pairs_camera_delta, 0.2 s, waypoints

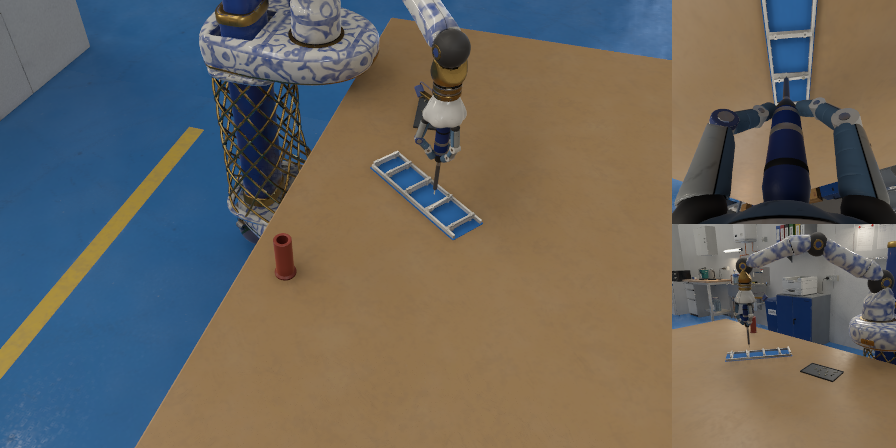R 232 -157 1409, 3 74 67, 100 -3 0, 20, tips 0 -18 145, 20 11 145, -11 7 146. Base. Camera 1056, -1 -71 -71

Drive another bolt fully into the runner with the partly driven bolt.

position x=-1 y=+18 z=-10 rotation rx=-0.5 ry=-0.7 rz=-0.7 grip=-15 thumb thumb_x=+2 thumb_y=+27 thumb_z=-17 index index_x=-34 index_y=-27 index_z=-32 middle middle_x=+25 middle_y=-13 middle_z=-18 | base forward=+0 left=+0 turn_left=+0.0
